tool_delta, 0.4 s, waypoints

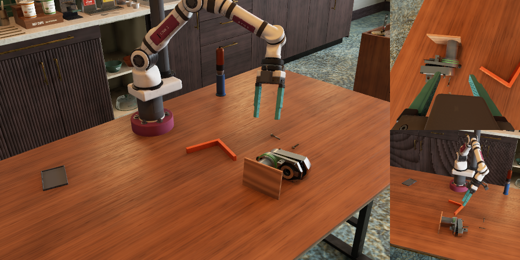R 196 561 1082, -14 89 -42, -80 15 58, 62. Camera 737, -3 49 87, 100 5 0

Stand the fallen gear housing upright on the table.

R527485602499505506500
